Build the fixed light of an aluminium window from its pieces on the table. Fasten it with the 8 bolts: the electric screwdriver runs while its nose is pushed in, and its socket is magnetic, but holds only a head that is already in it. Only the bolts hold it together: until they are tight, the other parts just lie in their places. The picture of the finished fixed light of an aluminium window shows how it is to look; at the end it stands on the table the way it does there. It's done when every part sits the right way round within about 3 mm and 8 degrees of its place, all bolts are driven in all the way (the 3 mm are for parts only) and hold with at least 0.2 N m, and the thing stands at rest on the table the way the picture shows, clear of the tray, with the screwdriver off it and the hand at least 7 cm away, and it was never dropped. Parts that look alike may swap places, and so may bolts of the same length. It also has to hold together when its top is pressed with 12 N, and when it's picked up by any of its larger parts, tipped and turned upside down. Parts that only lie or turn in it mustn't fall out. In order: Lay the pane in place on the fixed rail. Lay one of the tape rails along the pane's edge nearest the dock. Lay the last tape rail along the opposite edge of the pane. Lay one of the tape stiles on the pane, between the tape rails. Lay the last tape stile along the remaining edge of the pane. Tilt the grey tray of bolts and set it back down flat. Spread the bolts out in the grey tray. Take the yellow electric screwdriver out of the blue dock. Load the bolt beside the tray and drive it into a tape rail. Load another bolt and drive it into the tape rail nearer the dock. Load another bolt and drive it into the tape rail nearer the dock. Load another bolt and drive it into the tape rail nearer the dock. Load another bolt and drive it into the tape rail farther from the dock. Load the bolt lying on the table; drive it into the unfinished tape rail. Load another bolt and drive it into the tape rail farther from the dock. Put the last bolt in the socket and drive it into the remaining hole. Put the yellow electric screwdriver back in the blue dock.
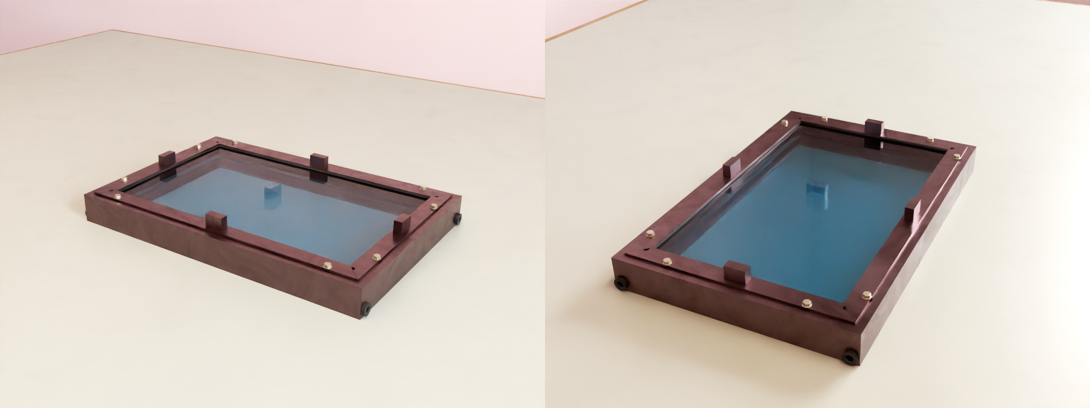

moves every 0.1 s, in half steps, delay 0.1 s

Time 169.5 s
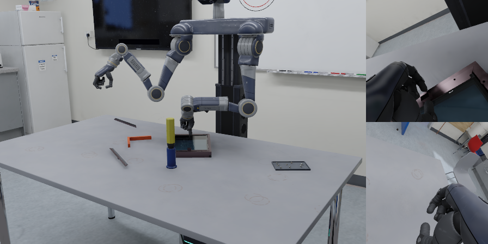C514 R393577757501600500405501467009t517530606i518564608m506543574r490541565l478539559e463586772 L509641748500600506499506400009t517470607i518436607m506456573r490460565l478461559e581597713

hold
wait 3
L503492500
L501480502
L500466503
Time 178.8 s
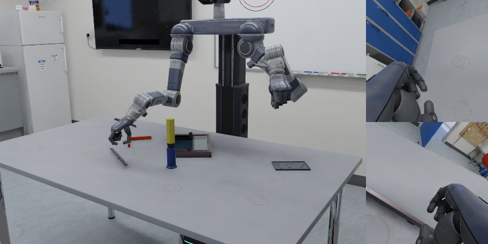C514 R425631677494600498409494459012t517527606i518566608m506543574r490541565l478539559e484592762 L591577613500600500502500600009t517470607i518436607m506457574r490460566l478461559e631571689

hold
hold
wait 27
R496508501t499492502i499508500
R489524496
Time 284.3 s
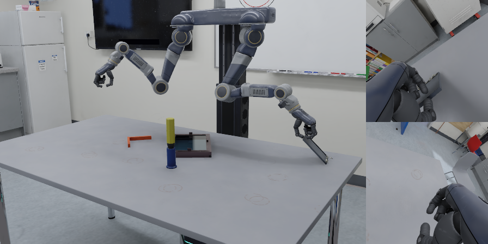C514 R394574756501600500405501468008t517530607i518563608m507543574r490540566l479539560e468577789 L637623659500600500415500553002t518466607i518440607m506457574r490460566l478461559e555579722

hold
hold
Lt500498498
hold
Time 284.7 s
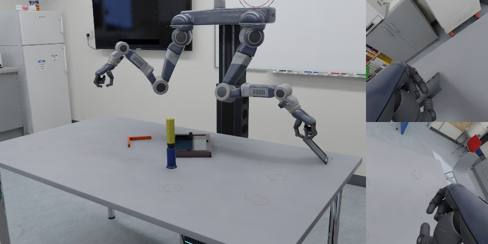C514 R394574756501600500405501468008t517530607i518563608m507543574r490540566l479539560e468577789 L637623659500600500415500553002t518466607i518440607m506457574r490460566l478461559e555579722

hold
hold
Lt500497498
hold
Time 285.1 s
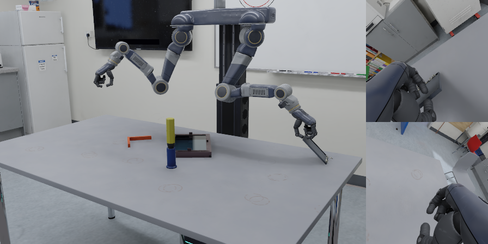C514 R394574756501600500405501468008t517530607i518563608m507543574r490540566l479539560e468577789 L637623659500600500415500553003t517466607i518440607m506457574r490460566l478461559e555579722

hold
hold
hold
hold
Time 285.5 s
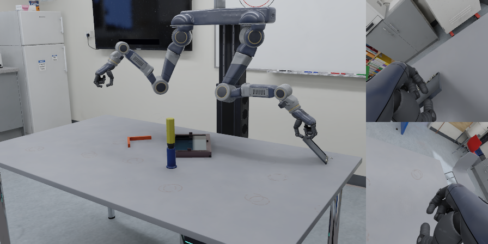C514 R394574756501600500405501468008t517530607i518563608m507543574r490540566l479539560e468577789 L637623659500600500415500553003t517466606i518440607m506457574r490460566l478461559e555579722

Lt500496498
hold
hold
hold
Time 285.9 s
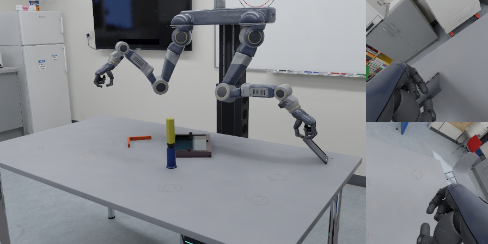C514 R394574756501600500405501468008t517530607i518563608m507543574r490540566l479539560e468577789 L637623659500600500415500553003t517466606i518440607m506457574r490460566l478461559e555579722

hold
hold
Lt500497498
hold
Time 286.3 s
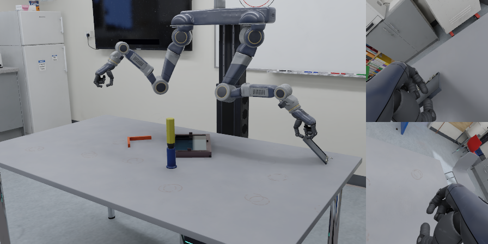C514 R394574756501600500405501468008t517530607i518563608m507543574r490540566l479539560e468577789 L637623659500600500415500553002t517466606i518440607m506457574r490460566l478461559e555579722

hold
hold
hold
hold
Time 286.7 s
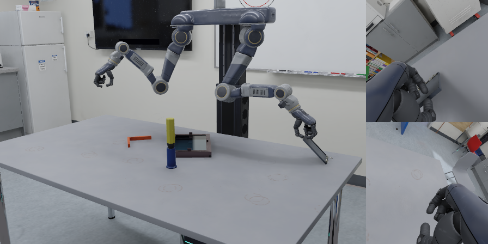C514 R394574756501600500405501468008t517530607i518563608m507543574r490540566l479539560e468577789 L637623659500600500415500553002t517466606i518440607m506457574r490460566l478461559e555579722

hold
hold
L497504503
L501500502
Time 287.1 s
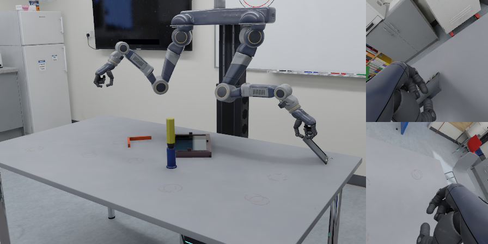C514 R394574756501600500405501468008t517530607i518563608m507543574r490540566l479539560e468577789 L637623659500600500415500553002t517466606i518440607m506457574r490460566l478461559e555579722

hold
hold
hold
hold
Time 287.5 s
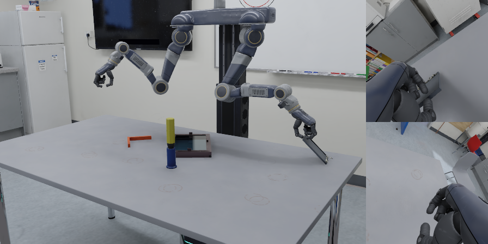C514 R394574756501600500405501468008t517530607i518563608m507543574r490540566l479539560e468577789 L637623659500600500415500553002t517466606i518440607m506457574r490460566l478461559e555579722

Lt501498498
hold
hold
Lt500497498
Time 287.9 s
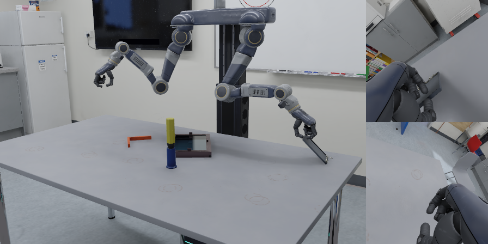C514 R394574756501600500405501468008t517530607i518563608m507543574r490540566l479539560e468577789 L637623659500600500415500553003t518466606i518440607m506457574r490460566l478461559e555579722

hold
hold
hold
L503498500
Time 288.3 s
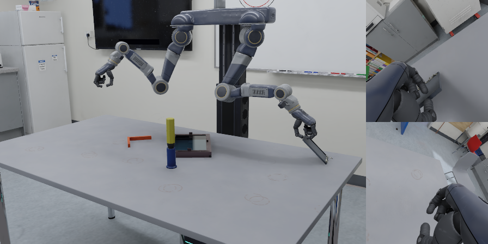C514 R394574756501600500405501468008t517530607i518563608m507543574r490540566l479539560e468577789 L637623659500600500415500553003t518466606i518440607m506457574r490460566l478461559e555579722

hold
Lt500496498
hold
hold
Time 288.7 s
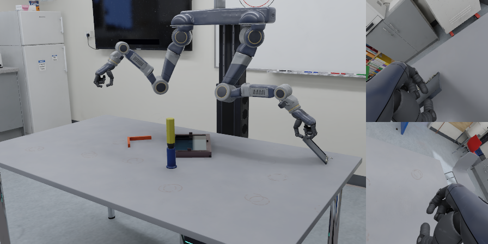C514 R394574756501600500405501468008t517530607i518563608m507543574r490540566l479539560e468577789 L637623659500600500415500553003t518466606i518440607m506457574r490460566l478461559e555579722

hold
hold
hold
hold
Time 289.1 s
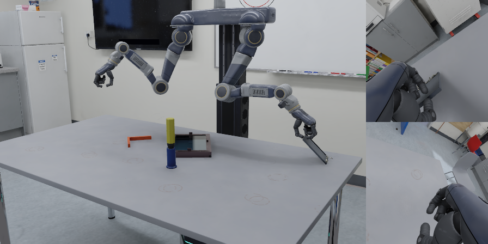C514 R394574756501600500405501468008t517530607i518563608m507543574r490540566l479539560e468577789 L637623659500600500415500553003t518466606i518440607m506457574r490460566l478461559e555579722

hold
hold
hold
hold
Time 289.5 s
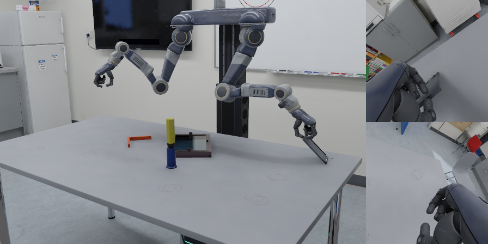C514 R394574756501600500405501468008t517530607i518563608m507543574r490540566l479539560e468577789 L637623659500600500415500553003t518466606i518440607m506457574r490460566l478461559e555579722

hold
hold
hold
hold
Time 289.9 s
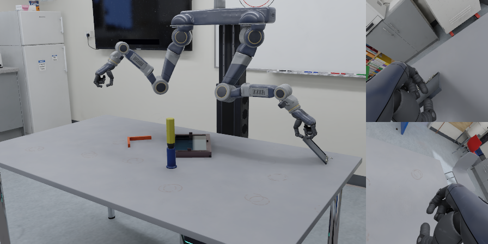C514 R394574756501600500405501468008t517530607i518563608m507543574r490540566l479539560e468577789 L637623659500600500415500553003t518466606i518440607m506457574r490460566l478461559e555579722

hold
hold
hold
Lt500497498
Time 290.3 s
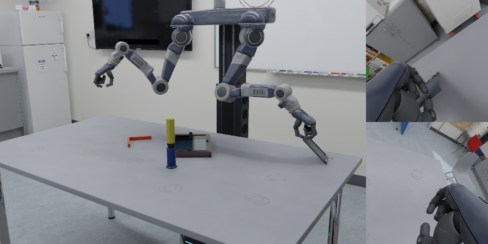C514 R394574756501600500405501468008t517530607i518563608m507543574r490540566l479539560e468577789 L637623659500600500415500553003t518466606i518440607m506457574r490460566l478461559e555579722

hold
hold
hold
L501500502
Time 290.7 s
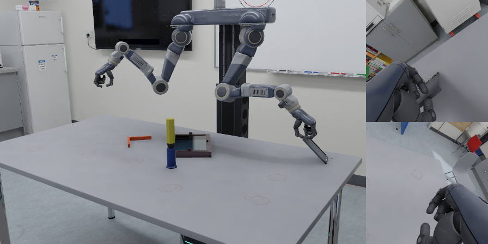C514 R394574756501600500405501468008t517530607i518563608m507543574r490540566l479539560e468577789 L637623659500600500415500553003t518466606i518440607m506457574r490460566l478461559e555579722

L497506505
L491512511
L488514510
L486514509
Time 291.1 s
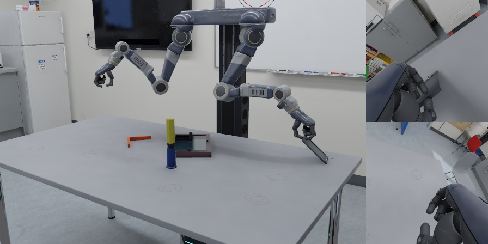C514 R394574756501600500405501468008t517530607i518563608m507543574r490540566l479539560e468577789 L636625660500600500415500553003t518466606i518440607m506457574r490460566l478461559e553578722

L488514507
L490514506
L490520506500500500500t500500501
L490522506t500502502
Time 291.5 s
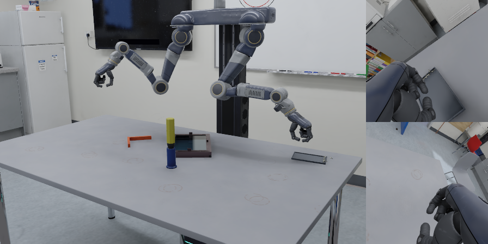C514 R394574756501600500405501468008t517530607i518563608m507543574r490540566l479539560e468577789 L633628661500600499415501553000t518463605i518440607m506457574r490460566l478461559e549575722

L490522506
L491520505
L491522505
L493522504
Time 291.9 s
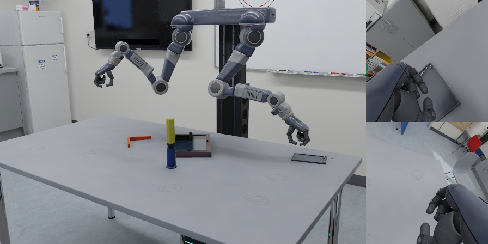C514 R394574756501600500405501468008t517530607i518563608m507543574r490540566l479539560e468577789 L631632662501600499415501553002t518465606i518440607m506457574r490460566l478461559e546574722

L493522504
L494522505
L495520504
L497520503e501500504
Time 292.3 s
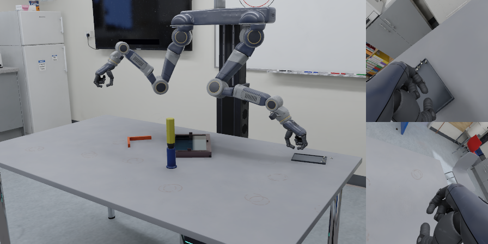C514 R394574756501600500405501468008t517530607i518563608m507543574r490540566l479539560e468577789 L629638663501600499415501553002t518465606i518440607m506457574r490460566l478461559e544573722

L495522504
L497520505
L498518504
L498514501
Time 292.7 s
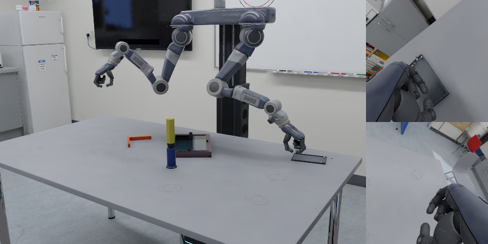C514 R394574756501600500405501468008t517530607i518563608m507543574r490540566l479539560e468577789 L628642664501600500415501553002t518465606i518440607m506457574r490460566l478461559e544573723

L498514501
L501512502
L501510502
L501508502
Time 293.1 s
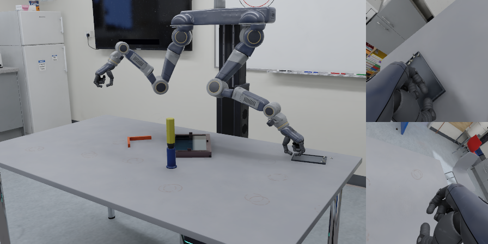C514 R394574756501600500405501468008t517530607i518563608m507543574r490540566l479539560e468577789 L627645664501600499415501553002t518465606i518440607m506457574r490460566l478461559e545573722

L501508502
L503506500
hold
hold
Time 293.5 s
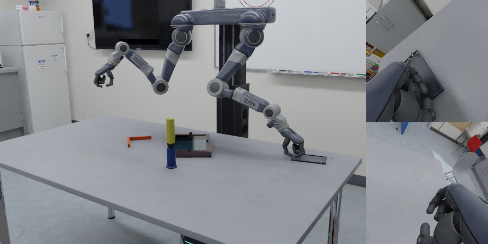C514 R394574756501600500405501468008t517530607i518563608m507543574r490540566l479539560e468577789 L627646664501600499415501553002t518465606i518440607m506457574r490460566l478461559e545573722

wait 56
Lt500503500i500497500
L500500503
L498498504
L497494503
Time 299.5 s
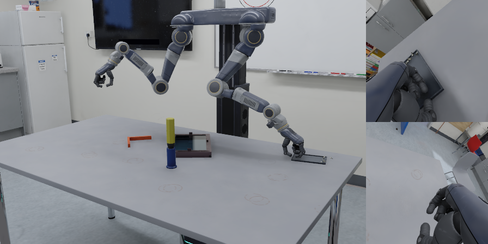C514 R394574756501600500405501468008t517530607i518563608m507543574r490540566l479539560e468577789 L627646664501600499415501553006t518468606i518438607m506457574r490460566l478461559e544573722

L500490503
L501484502
L501480502
L501476502
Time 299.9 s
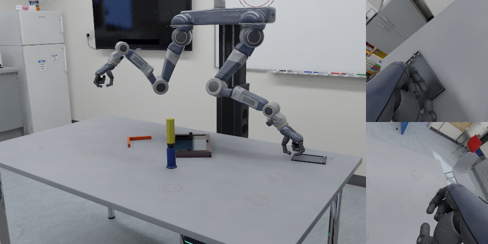C514 R394574756501600500405501468008t517530607i518563608m507543574r490540566l479539560e468577789 L626644664501600499415501553006t518468606i518438608m506457574r490460566l478461559e544572723

L503476500
L503484500
hold
hold
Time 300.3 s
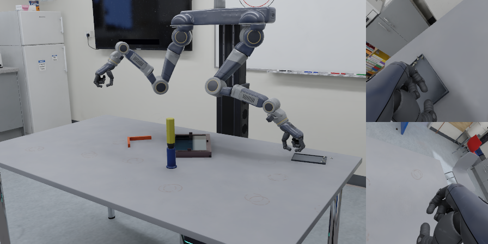C514 R394574756501600500405501468008t517530607i518563608m507543574r490540566l479539560e468577789 L626640664501600499415501553006t518468606i518438608m506457574r490460566l478461559e543571723

L503500500
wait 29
L502496499
L500482497e498500504
L502464496
L501446492
